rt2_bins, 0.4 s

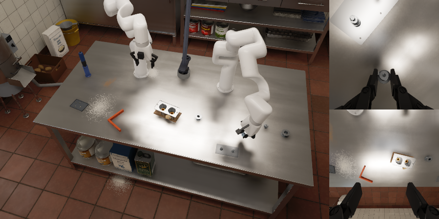R 358 -159 1124, 0 0 -100, 0 100 0, 89. L 491 500 820, -5 -23 -97, -71 -68 20, 27. Camera 1518 353 2156, -62 -22 -76, -28 96 -4

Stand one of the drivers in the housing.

0 128 128 128 128 128 128 0 123 134 125 56 55 125 228
